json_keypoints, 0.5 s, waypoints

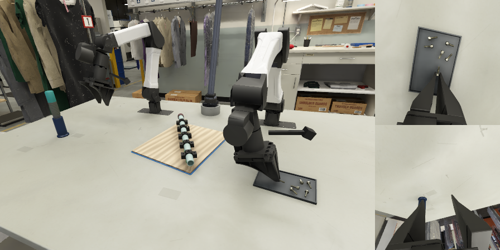R 312 -402 127, 40 -13 -91, 31 95 0, 61. L 481 317 24, 3 28 -96, 99 -14 -2, 8. Camera 971 268 381, -84 -35 -41, -37 93 -4
{"right": {"points": [264.9, -387.3, 235.9, 299.8, -441.1, 126.6, 324.7, -363.6, 126.8]}, "left": {"points": [478.4, 283.3, 139.0, 495.3, 315.0, 23.7, 467.6, 319.1, 24.2]}}

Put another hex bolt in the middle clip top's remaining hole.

{"left": {"points": [450.3, 234.5, 171.4, 496.6, 232.3, 60.3, 477.6, 230.7, 54.2]}}
